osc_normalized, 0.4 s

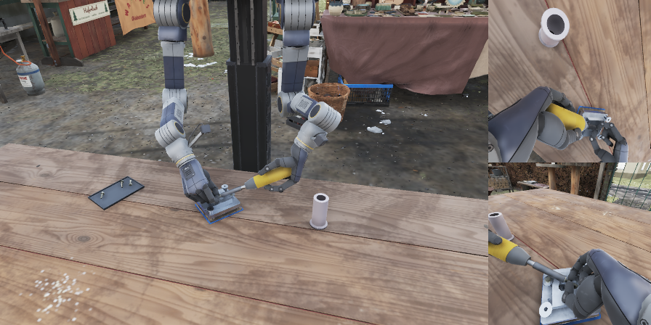R 480 55 36, -19 51 -84, 94 35 0, 0, tips 18 38 106, 19 56 108, 7 45 63, -10 43 56, -22 42 51. L 431 187 94, 32 -90 -29, -15 -35 93, 28, tips 18 -25 125, 23 -67 124, 6 -69 124, -10 -43 56, -22 -42 51. Base. Camera 1216 360 662, -81 -24 -54, -26 96 -4

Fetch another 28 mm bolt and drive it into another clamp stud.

[0.000, 0.000, 0.000, 0.000, 0.000, 0.000, 0.85, 0.000, -0.048, 0.006, -0.006, 0.044, 0.000, -0.006, -0.012, 0.058, 0.001, -0.017, 0.037, 0.005, -0.016, 0.033, -0.003, 0.001, 0.001, 0.000, 0.000, 0.000, 0.73, 0.000, 0.000, 0.000, 0.000, 0.000, 0.000, 0.000, 0.000, 0.000, 0.000, 0.000, 0.000, 0.000, 0.000, 0.000, 0.000, 0.000, 0.000]
